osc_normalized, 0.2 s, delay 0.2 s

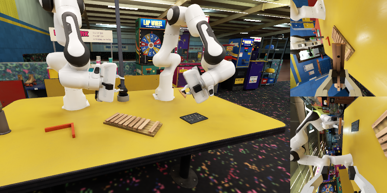R 422 -71 236, 3 99 -15, 1 -15 -99, 38. L 479 274 183, -26 -83 -49, 14 47 -87, 5. Camera 1155 -175 401, -91 29 -30, 30 95 1

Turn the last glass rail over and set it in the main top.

[-0.001, 0.047, -0.003, 0.014, 0.001, -0.002, 0.05, 0.000, -0.281, 0.034, -0.169, 0.026, 0.094, 0.99]
